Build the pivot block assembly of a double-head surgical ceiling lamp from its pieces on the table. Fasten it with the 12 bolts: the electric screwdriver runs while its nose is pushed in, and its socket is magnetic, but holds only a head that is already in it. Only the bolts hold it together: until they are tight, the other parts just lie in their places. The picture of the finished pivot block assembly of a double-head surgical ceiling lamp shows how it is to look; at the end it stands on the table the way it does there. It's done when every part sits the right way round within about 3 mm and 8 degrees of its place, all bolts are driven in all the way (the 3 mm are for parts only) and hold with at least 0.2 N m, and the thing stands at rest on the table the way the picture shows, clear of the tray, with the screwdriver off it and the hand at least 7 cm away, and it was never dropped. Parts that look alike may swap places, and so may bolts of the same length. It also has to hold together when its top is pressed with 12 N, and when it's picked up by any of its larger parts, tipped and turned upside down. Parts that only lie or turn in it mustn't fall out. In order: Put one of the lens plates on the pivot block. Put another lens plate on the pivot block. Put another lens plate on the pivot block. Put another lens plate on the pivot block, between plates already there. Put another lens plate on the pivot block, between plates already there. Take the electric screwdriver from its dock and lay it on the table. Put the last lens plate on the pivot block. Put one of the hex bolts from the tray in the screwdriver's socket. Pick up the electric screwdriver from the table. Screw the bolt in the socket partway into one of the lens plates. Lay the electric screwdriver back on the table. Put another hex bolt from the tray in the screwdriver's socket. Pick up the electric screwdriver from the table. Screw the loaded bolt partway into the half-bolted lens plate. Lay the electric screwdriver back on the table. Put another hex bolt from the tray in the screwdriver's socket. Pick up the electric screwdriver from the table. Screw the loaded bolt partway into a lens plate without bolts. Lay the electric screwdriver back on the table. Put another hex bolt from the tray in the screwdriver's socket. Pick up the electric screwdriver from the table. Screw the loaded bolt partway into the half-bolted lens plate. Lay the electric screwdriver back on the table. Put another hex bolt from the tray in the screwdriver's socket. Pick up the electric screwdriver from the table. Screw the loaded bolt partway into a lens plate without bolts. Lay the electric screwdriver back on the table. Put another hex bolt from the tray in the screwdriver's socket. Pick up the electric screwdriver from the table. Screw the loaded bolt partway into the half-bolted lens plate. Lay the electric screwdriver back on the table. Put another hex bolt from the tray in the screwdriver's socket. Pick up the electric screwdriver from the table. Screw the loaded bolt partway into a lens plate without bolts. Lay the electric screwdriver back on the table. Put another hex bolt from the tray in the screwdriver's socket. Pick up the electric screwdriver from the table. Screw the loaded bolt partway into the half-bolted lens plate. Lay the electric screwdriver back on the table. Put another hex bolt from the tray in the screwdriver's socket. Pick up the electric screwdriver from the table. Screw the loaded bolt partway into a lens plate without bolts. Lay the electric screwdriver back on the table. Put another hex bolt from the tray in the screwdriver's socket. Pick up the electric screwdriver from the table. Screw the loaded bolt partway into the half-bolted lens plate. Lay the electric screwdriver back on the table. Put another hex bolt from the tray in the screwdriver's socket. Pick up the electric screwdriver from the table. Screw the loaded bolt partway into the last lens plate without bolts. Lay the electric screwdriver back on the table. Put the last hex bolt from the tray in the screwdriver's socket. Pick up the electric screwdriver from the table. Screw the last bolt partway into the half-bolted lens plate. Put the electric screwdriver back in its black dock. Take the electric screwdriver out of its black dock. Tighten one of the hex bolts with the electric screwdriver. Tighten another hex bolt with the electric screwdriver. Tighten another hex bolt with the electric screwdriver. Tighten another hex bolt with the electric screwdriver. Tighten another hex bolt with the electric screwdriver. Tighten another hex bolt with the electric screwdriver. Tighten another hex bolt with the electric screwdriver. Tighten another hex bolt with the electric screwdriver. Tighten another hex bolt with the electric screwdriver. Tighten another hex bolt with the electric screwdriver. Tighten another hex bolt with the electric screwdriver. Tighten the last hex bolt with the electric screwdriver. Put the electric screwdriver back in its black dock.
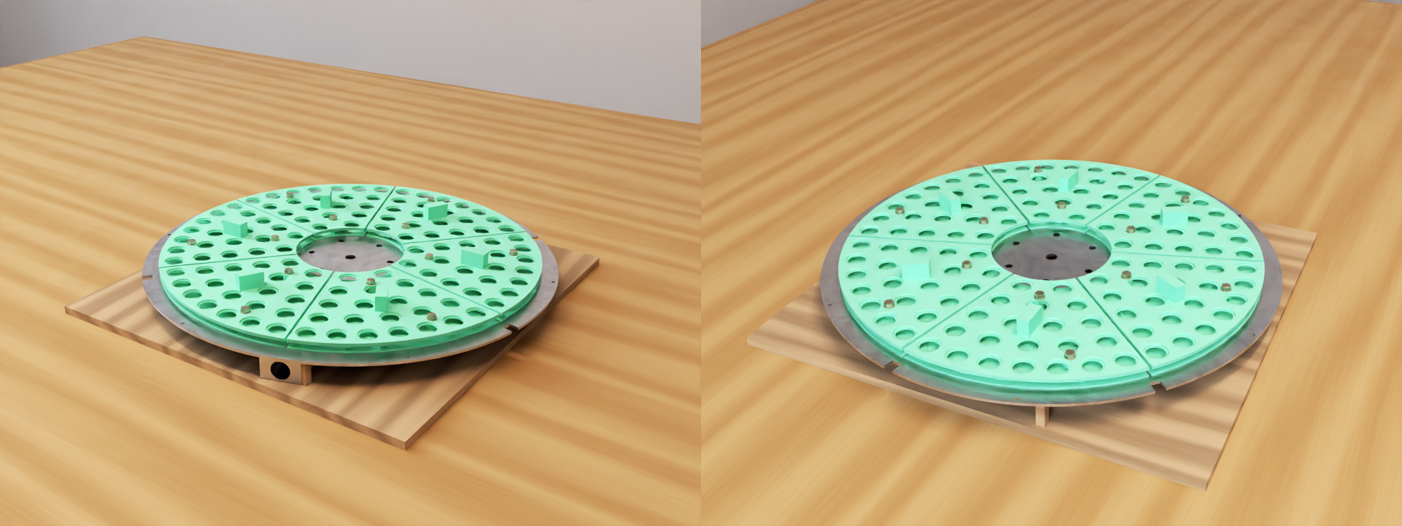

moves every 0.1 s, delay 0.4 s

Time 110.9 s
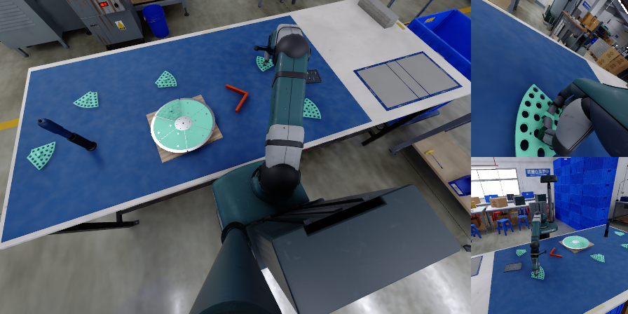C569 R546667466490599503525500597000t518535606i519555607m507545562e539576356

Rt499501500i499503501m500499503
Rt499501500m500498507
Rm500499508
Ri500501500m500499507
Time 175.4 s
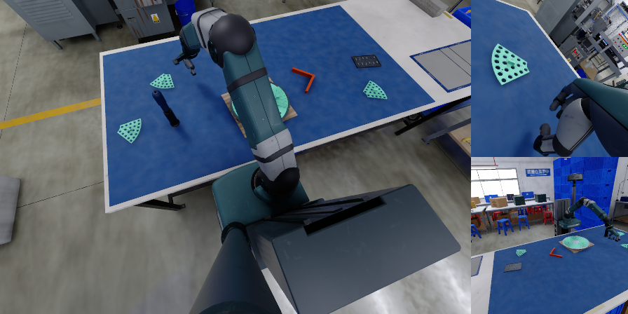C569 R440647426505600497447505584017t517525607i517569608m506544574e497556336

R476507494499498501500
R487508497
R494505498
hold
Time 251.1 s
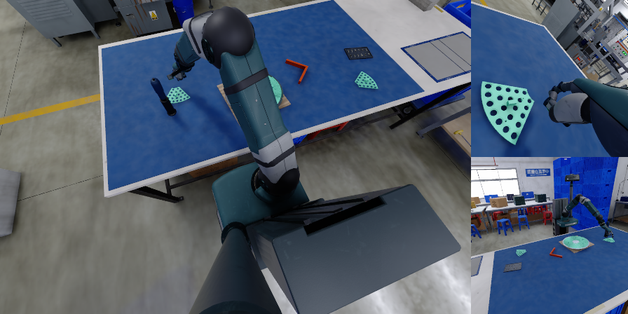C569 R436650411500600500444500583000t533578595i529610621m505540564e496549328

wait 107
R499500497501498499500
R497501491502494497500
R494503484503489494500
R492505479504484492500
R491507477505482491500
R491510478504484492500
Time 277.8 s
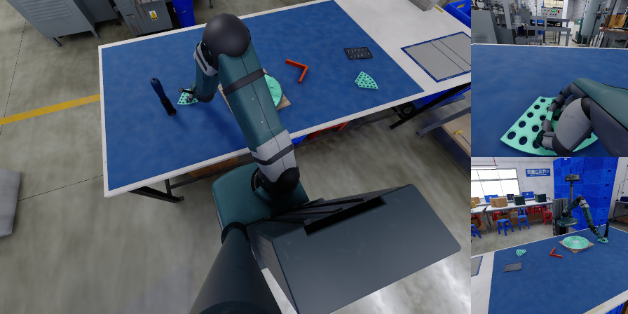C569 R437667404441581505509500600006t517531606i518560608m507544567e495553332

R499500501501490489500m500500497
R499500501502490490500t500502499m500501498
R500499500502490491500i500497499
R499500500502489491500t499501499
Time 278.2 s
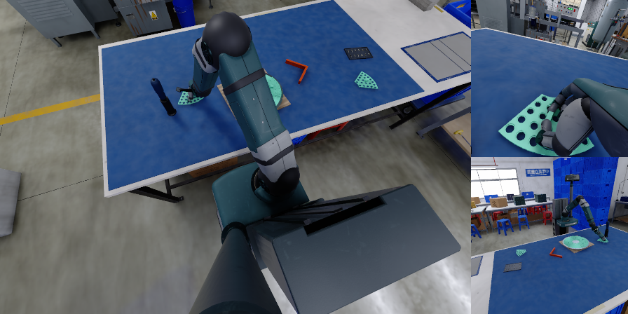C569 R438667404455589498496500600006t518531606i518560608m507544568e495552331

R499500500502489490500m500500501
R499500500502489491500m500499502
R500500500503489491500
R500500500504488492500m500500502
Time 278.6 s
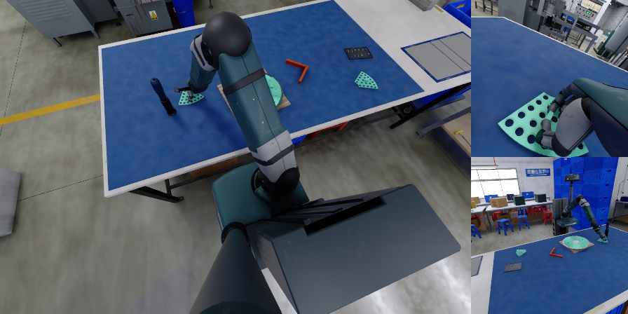C569 R438667404469595494481500598006t519531607i518560608m507544565e495552331

R499500500504488492500
R499500500504488492500
R499500500504488492500
R499500500504488493500
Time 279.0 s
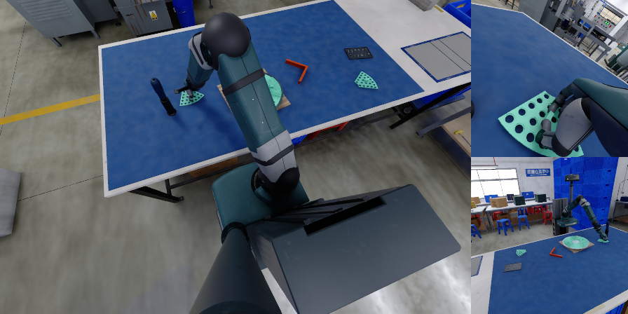C569 R439667404483598494466500594006t518531607i518560608m507544567e495552331

R499500500505488493500
R500500499505488493500
R500500499505488493500
R500500500505488494500
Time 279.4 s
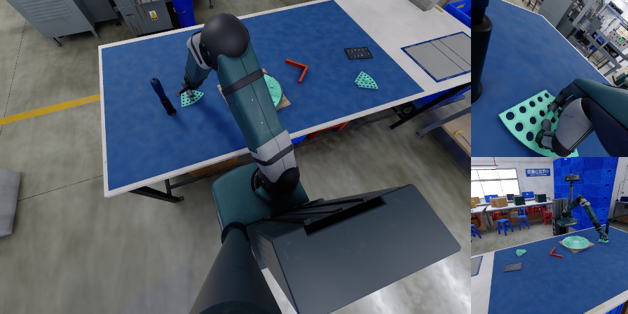C569 R439667404497600498448500585006t518531607i518560608m507544568e494553331

R499500501506488494500
R499500501506488494500
R500500500507488494500t499501499
R500500499507489495500
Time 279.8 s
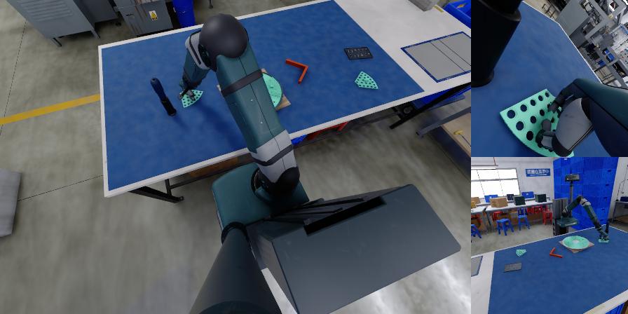C569 R439667404505600505435500576006t518531607i518560608m507544568e494553330

R500500499507489495500
R500500500508489495500
R500500500508488495500m500500499
R500500499509489495500
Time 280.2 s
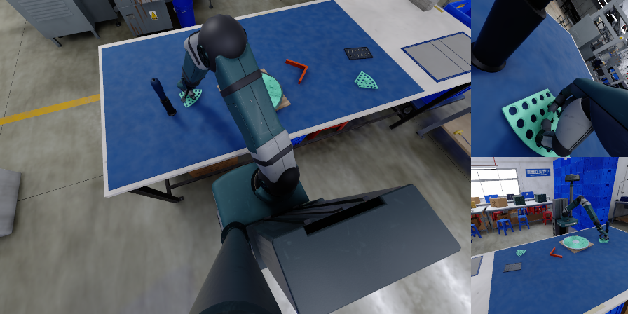C569 R439667405513598517422500562006t518531606i518560608m507544568e493552330

R499501499509489495500i501496498
R499501500509489495500
R500501500509490496500m500500499
R500501500508493497500t499502499
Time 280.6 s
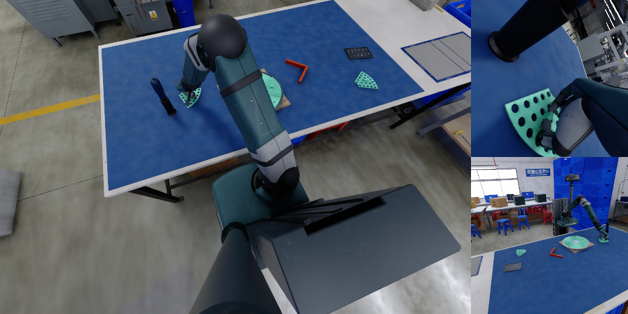C569 R439667405516594529414500551006t518531606i518560608m507544568e493552329

R500500500506495498500i500497499
R500500500503497499500t500501500i500499500
Rt500499500i500501500m500500501
Rt500496500i500503500
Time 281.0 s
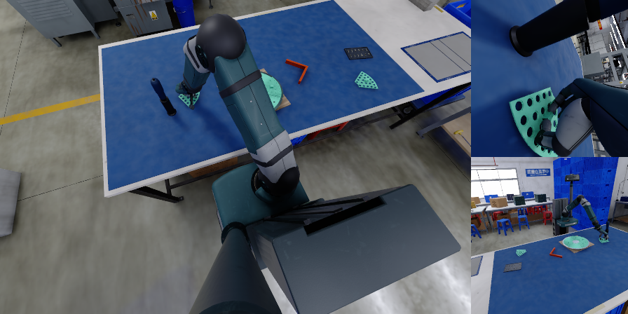C569 R439667406517588543407500537006t518531606i518560608m507544567e493552329

Rt500495501i500504500
Ri500503500
Rt500498500
hold
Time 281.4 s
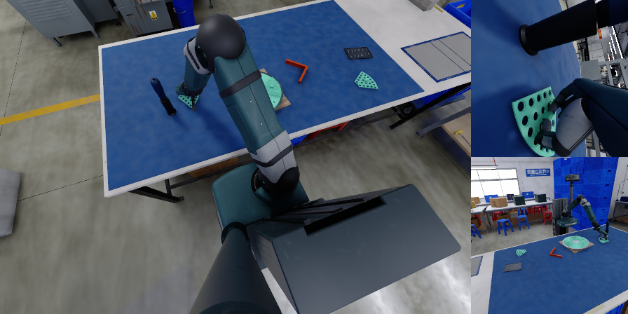C569 R439666406517586549405500532006t518531607i518561608m507544566e493552328

Rt500499499
hold
Rt500501500
hold
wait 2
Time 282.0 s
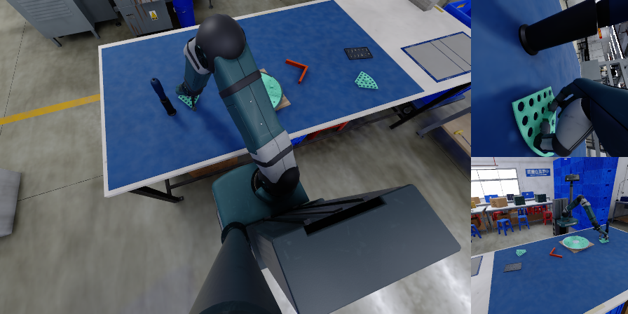C569 R439666406517586549405500532012t518527606i518565608m507544567e493552328

hold
Ri499500499
hold
Ri500501500m500500501
Rm500500503
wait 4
Rm500499502
Rt499500500m500499503
Rm500500503
R501500500m500500502
hold
R501500501t500501500i500499500m500500501
R501500501500500500500t500504499i500497499m500500499
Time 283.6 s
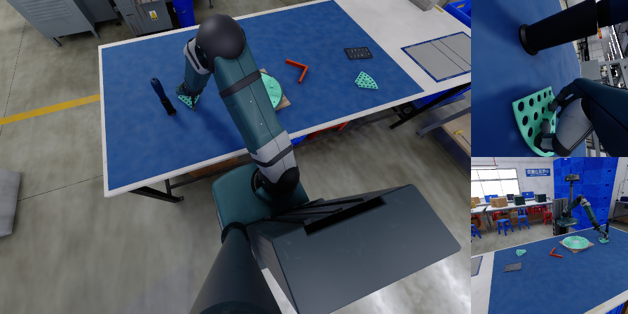C569 R439666406517586549405500532012t518528606i518566608m507543572e493552328

Rt501508497i501493497m500500497
Rt501512495i502489495
Rt502515493i503487493m500500497
Rt501513495i502488495m500500497
Rt502513494i502487494m500500497
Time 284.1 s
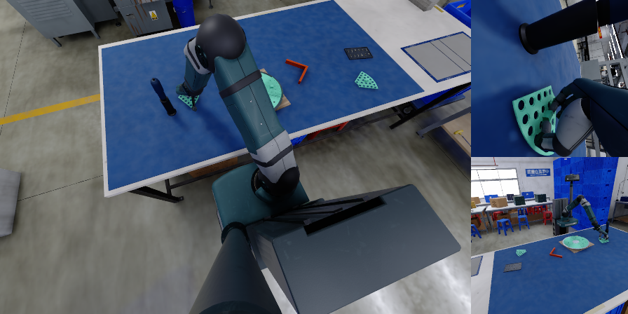C569 R439666406517586549405500532009t517530606i518564607m507544573e493552328

Rm500500497
Ri502488494m500500497
Rt501510495i501489495m500500497
Rt500509496i500491496m500500497
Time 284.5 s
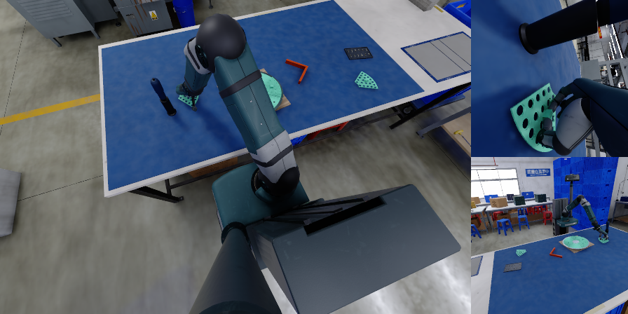C569 R439666406517586549405500532004t518534606i519562607m507544568e493552329

Rt501507496i500492496
Rt501506497i501493497m500501498
Rt501505497i501494497
R500500500503498499500t501505498i501495498
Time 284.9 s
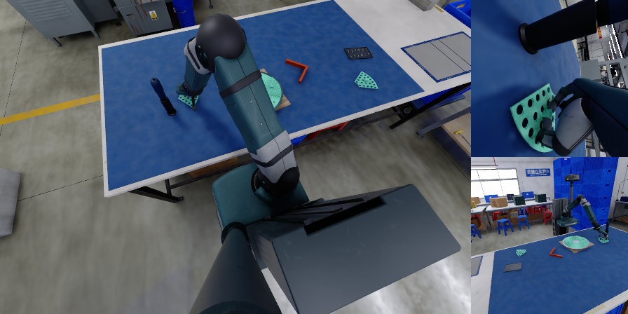C569 R439666406517586549405500532004t518534606i519562607m507544565e493552329

R500500500506495498500
R500500500509493498500t501504498
R500500499511492498500
R500500499510493498500t500504498
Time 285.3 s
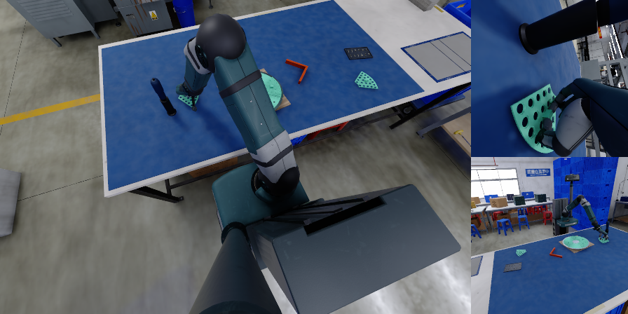C569 R439666406517585549405500532005t518533606i518561607m507544563e493552329

R501500500508495498500t500503499i500496499
R501500501505497499500t500501499i500498499
R500499500t500499500i500501500
Rt500497501i500503500
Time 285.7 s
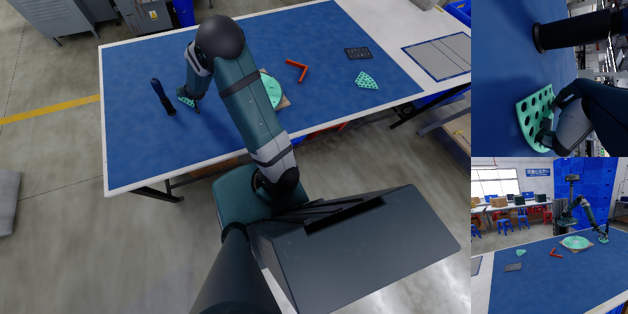C569 R439666406514577562403499522005t518533606i519561607m507545563e492552328

Rt500496500i500503500
hold
Rm500499502
Rt500499500i500501500m500499506
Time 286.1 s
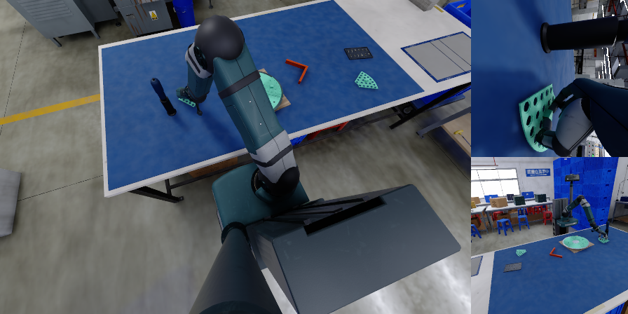C569 R439666406512573567402500519006t518532606i518563607m507545563e492552329

hold
Rt499499501m500500506
Rm500500506
Ri499500500
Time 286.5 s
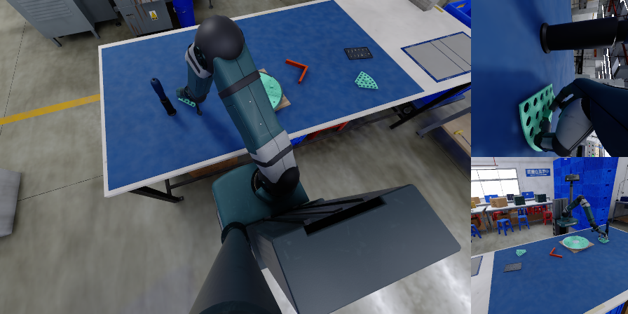C569 R439666406512573567402500519011t518529606i518565607m507544564e492552328

hold
hold
hold
hold
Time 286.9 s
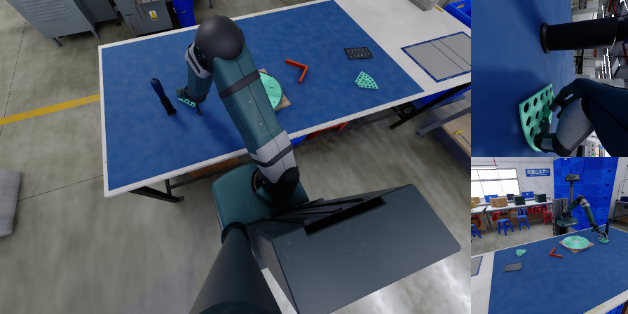C569 R439666406512573567402500519012t517528606i518566607m507543572e492552328

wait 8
Rt500501499
Rt500504499i500497499m500500499
Rt501507498i501494498m500500497
Rt501512496i502489496
Rt502515493i503487493m500500497
Ri502488494m500500497
Rt501514494m500500497
Ri502487494m500500497
